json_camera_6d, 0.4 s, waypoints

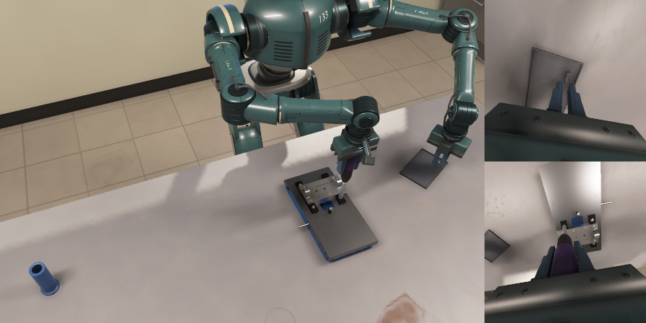R 287 14 1194, -1 62 78, -93 28 -23, 34. L 630 1 1407, 0 66 75, 77 48 -42, 11. Base. Camera 1091, 0 -66 -75
{"right": {"position": [0.287, 0.014, 1.194], "rotation": [0.364, 0.732, -0.576, -0.931, 0.282, -0.230], "gripper": 0.034}, "left": {"position": [0.630, 0.001, 1.407], "rotation": [0.632, -0.581, 0.513, 0.775, 0.476, -0.416], "gripper": 0.011}, "base": [0.000, 0.000, 0.000]}

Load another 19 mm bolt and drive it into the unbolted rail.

{"right": {"position": [0.286, 0.018, 1.200], "rotation": [0.363, 0.739, -0.567, -0.932, 0.277, -0.235], "gripper": 0.000}, "left": {"position": [0.630, 0.001, 1.407], "rotation": [0.632, -0.581, 0.513, 0.775, 0.476, -0.416], "gripper": 0.011}, "base": [0.000, 0.000, 0.000]}
